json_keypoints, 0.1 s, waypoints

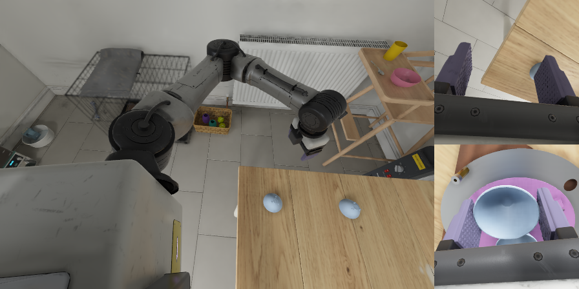R 352 -665 64, -11 -12 -99, -71 70 0, 66. L 455 308 160, 17 2 -99, 18 -98 1, 76. Base. Camera 165 66 626, 4 49 -87, 100 -8 0
{"right": {"points": [365.7, -650.1, 182.1, 382.7, -695.0, 64.0, 321.2, -634.4, 63.6]}, "left": {"points": [435.0, 305.6, 277.9, 463.9, 260.9, 160.2, 447.0, 355.5, 159.3]}, "base": [0.0, 0.0, 0.000]}

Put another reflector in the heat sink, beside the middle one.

{"right": {"points": [365.8, -650.1, 182.2, 378.7, -691.1, 64.0, 325.3, -638.4, 63.7]}, "left": {"points": [435.6, 305.9, 277.9, 464.6, 261.3, 160.1, 447.2, 355.8, 159.2]}, "base": [0.0, 0.1, 0.001]}
